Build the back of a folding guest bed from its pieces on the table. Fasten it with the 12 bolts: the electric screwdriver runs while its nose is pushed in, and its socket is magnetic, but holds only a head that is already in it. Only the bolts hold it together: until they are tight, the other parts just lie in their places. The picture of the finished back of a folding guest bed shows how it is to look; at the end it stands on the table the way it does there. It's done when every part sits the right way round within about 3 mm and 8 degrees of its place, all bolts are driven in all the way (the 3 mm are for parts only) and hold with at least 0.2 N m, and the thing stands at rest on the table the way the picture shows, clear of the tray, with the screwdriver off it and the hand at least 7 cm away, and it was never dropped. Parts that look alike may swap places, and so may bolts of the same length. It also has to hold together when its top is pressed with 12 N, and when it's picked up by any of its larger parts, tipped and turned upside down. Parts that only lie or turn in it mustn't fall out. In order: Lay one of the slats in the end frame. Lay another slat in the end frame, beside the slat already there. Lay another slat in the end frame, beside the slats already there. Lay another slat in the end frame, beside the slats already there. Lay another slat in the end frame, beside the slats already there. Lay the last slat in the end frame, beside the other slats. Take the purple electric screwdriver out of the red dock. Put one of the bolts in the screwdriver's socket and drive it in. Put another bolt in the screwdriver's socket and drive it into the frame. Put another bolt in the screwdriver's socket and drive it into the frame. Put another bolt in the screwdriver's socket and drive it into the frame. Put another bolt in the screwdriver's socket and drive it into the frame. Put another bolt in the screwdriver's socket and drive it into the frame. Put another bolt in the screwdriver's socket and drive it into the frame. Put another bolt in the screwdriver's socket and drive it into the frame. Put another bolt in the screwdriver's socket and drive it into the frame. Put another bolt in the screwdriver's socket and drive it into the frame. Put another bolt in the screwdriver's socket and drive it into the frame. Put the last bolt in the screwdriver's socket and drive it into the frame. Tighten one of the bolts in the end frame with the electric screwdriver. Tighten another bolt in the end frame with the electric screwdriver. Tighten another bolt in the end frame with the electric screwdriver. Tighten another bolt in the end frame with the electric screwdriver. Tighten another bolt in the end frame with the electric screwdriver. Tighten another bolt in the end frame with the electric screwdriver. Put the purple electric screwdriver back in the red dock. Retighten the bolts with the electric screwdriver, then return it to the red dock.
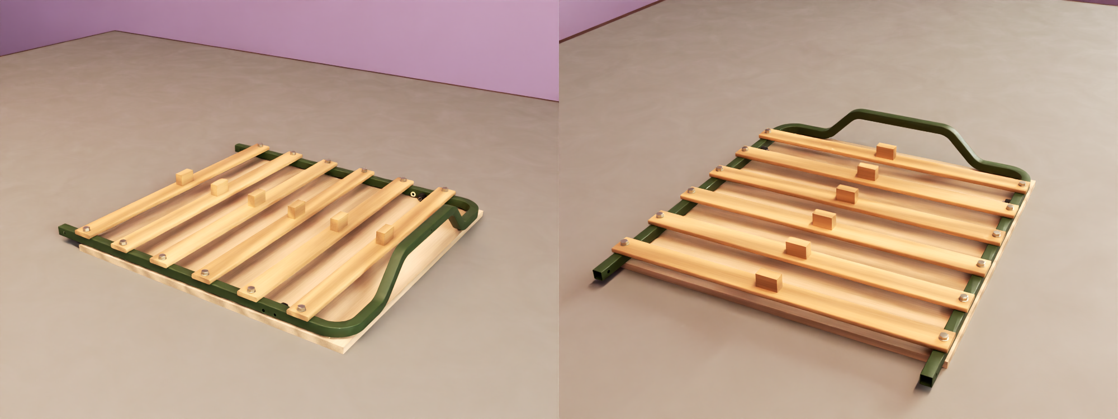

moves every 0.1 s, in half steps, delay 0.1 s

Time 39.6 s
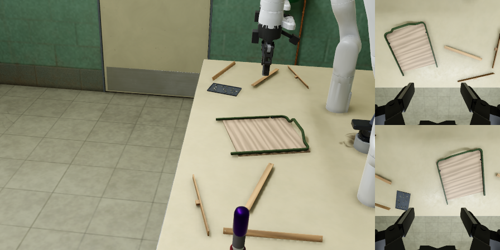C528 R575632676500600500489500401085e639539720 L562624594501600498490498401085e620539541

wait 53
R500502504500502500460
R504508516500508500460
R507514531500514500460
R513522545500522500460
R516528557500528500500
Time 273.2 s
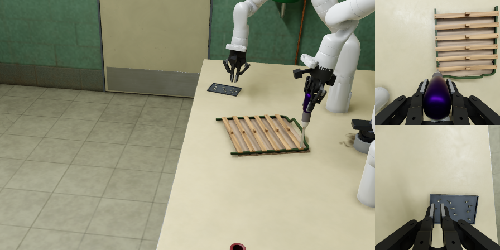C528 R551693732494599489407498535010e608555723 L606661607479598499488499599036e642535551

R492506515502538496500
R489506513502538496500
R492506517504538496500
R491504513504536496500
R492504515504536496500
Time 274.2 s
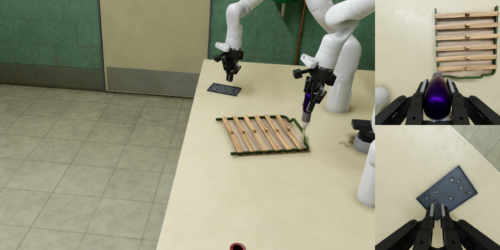C528 R546696741498600497453501588010e599560712 L606661607479598499488499599036e642535551

R492504515504536496500
R493514513502530496500
R495528509502522498500
R498534504502512498500
R500532500
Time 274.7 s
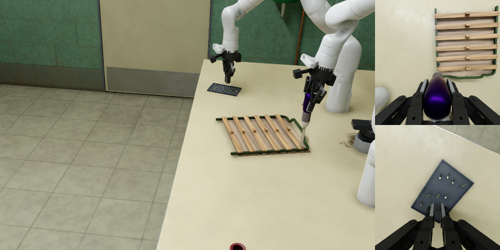C528 R545700744501600500478501598010e593565709 L606661607479598499488499599036e642535551

R500520500
hold
hold
hold
hold
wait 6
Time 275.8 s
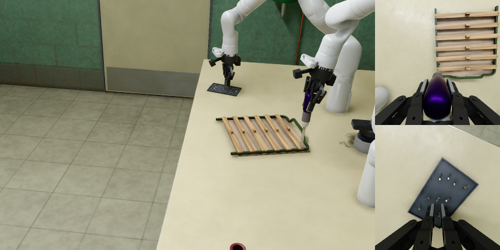C528 R545703744501600500479500598010e591567709 L606661607479598499488499599036e642535551

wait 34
L496500500
hold
L498500502
L504500504
L502500500
L500500496
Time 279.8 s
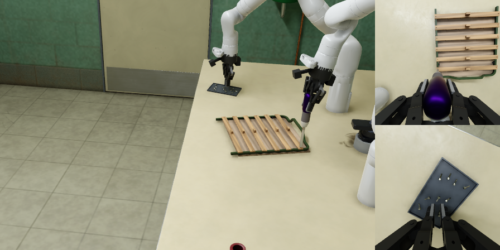C528 R545703744501600500479500598010e591567709 L606662607478598498488499599036e641535551

L498500498
L500500502
L502498502
L504498498
L502498498
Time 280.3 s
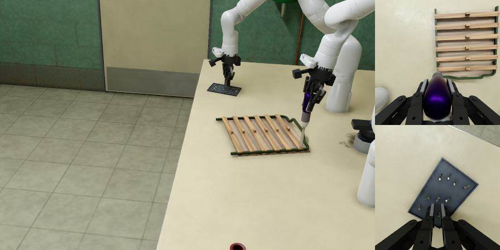C528 R545703744501600500479500598010e591567709 L606662607479598498488499599036e641535551

L500498500
L498498502
hold
hold
hold
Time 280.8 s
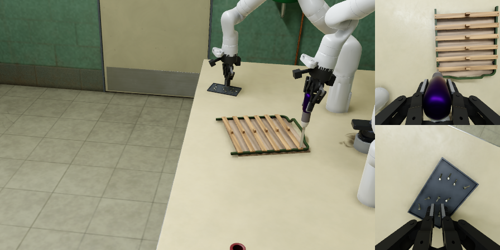C528 R545703744501600500479500598010e591567709 L606662607479598498488499599036e641535551

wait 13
L502500500
L502504498
L502506498
L502510498
L502510498
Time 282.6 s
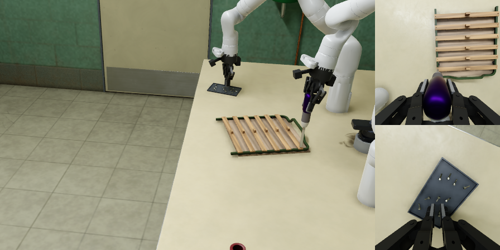C528 R545703744501600500479500598010e591567709 L606662607478598499488499599036e641535551

L502512496
hold
hold
L502508498
hold
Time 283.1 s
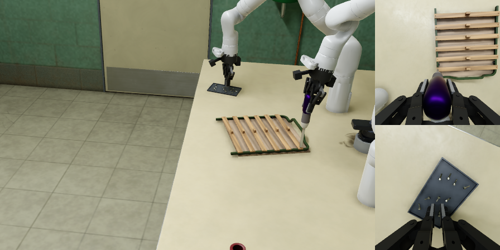C528 R545703744501600500479500598010e591567709 L606662607478598499488498599036e641535551

hold
hold
hold
hold
hold
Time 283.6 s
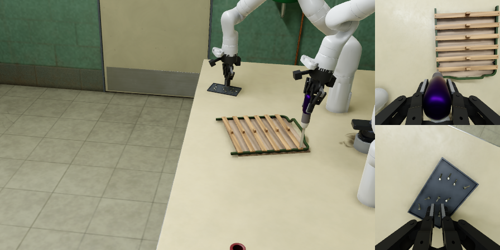C528 R545703744501600500479500598010e591567709 L606663607478598499488498599036e641535551

L502508498
hold
hold
hold
L500504498
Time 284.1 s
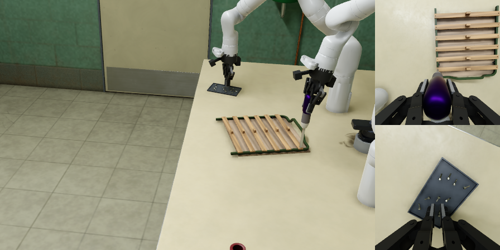C528 R545703744501600500479500598010e591567709 L606663607478598499488498599036e641535551

L500500500
L500498500
L500500500
hold
L500500500
